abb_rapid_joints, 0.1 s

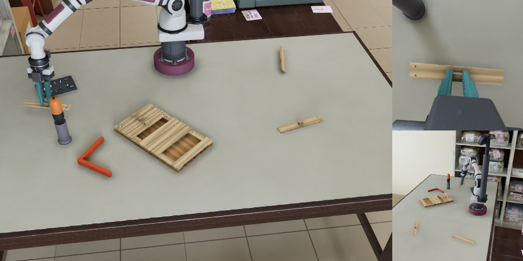R joints 64 59 61 -7 62 -71, 270 -490 64, 17 -5 -98, -26 -97 1, 17. Camera 1654 -99 1130, -73 8 -67, 12 99 -1
MoveAbsJ [64.4,59.0,61.3,-7.3,62.1,-71.5], vmax, fine, tool0;
g_MoveTo 16.7;

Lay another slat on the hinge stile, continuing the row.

MoveAbsJ [60.7,51.3,73.5,-5.2,57.6,-72.6], vmax, fine, tool0;
g_MoveTo 0.0;
